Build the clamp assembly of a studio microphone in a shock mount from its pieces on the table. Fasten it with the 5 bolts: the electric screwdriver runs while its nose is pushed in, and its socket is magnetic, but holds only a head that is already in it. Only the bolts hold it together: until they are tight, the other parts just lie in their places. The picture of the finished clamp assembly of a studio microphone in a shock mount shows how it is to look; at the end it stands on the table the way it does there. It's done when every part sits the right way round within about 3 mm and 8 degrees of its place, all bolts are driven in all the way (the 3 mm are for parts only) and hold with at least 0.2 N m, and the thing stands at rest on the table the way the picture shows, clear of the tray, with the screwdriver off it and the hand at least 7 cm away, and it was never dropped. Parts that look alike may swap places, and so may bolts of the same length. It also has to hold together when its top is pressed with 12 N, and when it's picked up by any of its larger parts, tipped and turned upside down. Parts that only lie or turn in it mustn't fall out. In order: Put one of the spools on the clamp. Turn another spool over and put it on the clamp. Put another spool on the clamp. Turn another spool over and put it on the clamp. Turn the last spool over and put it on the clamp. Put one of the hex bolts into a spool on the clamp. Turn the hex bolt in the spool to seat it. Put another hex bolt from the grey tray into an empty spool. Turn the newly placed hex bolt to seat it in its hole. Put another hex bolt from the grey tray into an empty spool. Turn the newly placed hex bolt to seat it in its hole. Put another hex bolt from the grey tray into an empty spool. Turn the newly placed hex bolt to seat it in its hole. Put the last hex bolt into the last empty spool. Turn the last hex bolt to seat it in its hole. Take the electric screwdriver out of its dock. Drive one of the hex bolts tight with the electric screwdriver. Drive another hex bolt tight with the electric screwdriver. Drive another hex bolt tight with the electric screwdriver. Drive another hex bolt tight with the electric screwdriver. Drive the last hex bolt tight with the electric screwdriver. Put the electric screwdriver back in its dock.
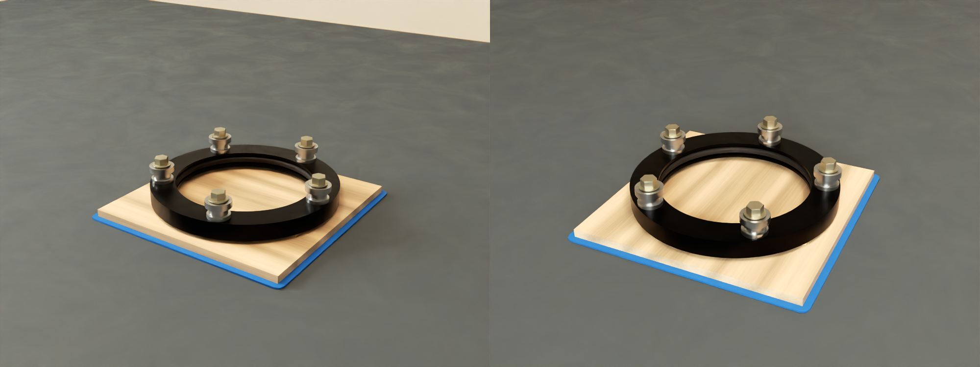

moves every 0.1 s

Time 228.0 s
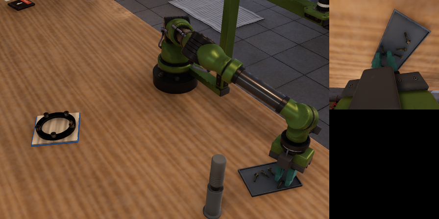C539 R582700416501600501424501565019e524625465

R500503501
R500504500
R500500500500500500500
hold
hold
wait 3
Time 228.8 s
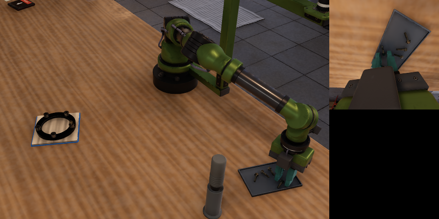C539 R582700416501600500424501565019e523625465

hold
hold
hold
hold
hold
hold
R500500500500500500481
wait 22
R499498500
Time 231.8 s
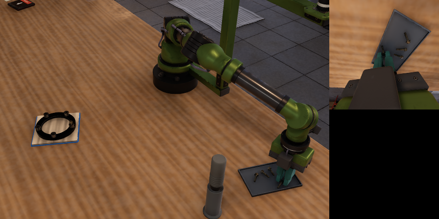C539 R582700416501600500424501565011e523625465

R497495500501500500500
R491489502502498499500
R484483505503495498500
R473480508504493497500
R462479510506490496500
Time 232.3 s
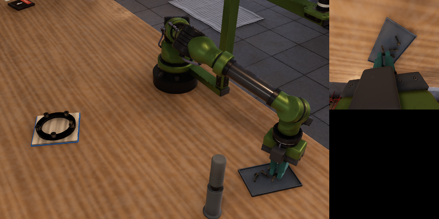C539 R575694418504600504420500560011e516620466

R455481512508488495500
R451483513509487495500e457489509
R448485514509487496500
R447488514509486496500
R447491513510486496500
